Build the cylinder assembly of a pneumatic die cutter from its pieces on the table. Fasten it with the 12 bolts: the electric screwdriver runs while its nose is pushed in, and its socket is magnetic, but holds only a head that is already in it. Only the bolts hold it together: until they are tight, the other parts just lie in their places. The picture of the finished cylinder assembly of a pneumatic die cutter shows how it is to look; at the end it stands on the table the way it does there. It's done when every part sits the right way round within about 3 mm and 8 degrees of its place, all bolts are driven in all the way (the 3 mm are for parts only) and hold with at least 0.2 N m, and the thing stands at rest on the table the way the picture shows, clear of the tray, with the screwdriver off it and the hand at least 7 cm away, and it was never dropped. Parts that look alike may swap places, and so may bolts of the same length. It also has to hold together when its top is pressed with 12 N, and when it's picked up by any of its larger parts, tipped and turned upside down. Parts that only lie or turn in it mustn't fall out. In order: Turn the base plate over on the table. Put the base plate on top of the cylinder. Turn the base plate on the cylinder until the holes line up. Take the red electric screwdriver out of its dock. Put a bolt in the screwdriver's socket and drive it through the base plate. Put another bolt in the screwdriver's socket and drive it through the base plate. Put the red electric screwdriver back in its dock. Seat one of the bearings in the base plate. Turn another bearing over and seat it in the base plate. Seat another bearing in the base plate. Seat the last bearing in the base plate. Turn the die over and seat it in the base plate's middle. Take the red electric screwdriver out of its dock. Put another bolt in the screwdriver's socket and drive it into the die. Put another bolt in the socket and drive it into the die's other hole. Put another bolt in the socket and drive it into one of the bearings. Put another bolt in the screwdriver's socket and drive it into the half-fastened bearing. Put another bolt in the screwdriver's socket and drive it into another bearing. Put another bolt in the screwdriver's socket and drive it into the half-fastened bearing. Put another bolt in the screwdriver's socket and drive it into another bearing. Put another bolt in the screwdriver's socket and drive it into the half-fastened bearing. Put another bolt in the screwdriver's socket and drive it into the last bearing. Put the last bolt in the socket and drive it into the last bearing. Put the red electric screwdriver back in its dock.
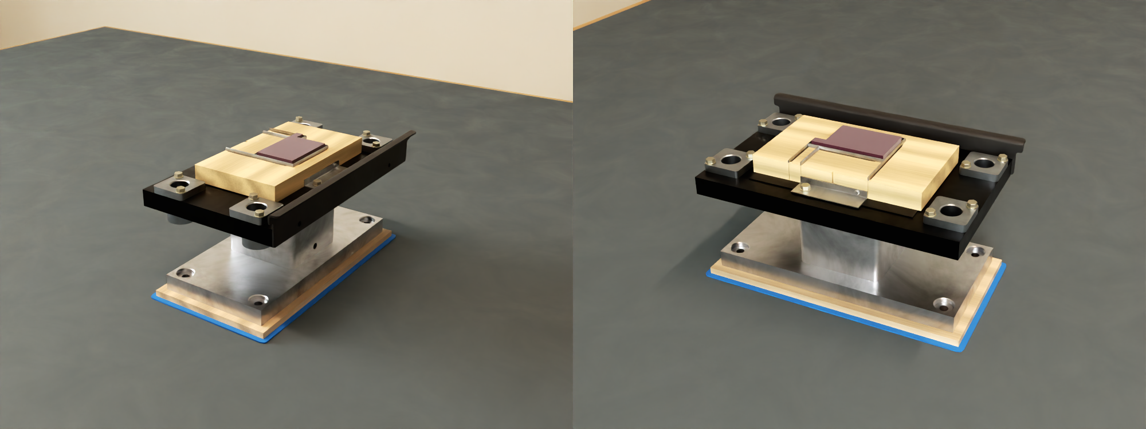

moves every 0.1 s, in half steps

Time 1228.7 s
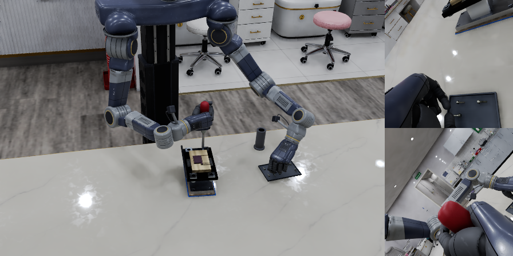C535 R520725619528493596595491471000t535562603i520535571m505536568r491532563l478531560e429748633 L588781586499600499568501573000t517464606i519442608m506456574r490460566l479461560e581732674

Rl500509489 L500510500
L500512500499498501500
L500512497
Rl500509489 L499512499
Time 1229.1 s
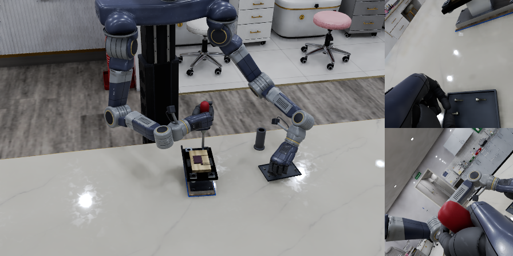C535 R520725619528493596595491471000t535562603i520535571m505536568r491532563l478531560e429748633 L589784586498600498567502574000t517464606i519442608m506456574r490460566l479461560e580733674

L500510500
L500510500497498500500
Rm501509488 L501510499
L500510500
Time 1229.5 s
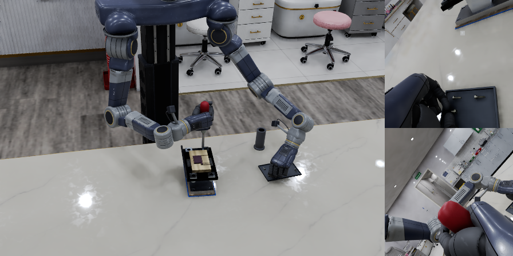C535 R520725619528493596595491471000t535562603i520535571m506536568r491532563l478531560e429748633 L589786586498600497566503575000t517464606i519442608m506456574r490460566l479461560e579733674

L499506499
Rr499511491 L499504499500500500500
Rm500509488l501509488 L499504499
L497504500
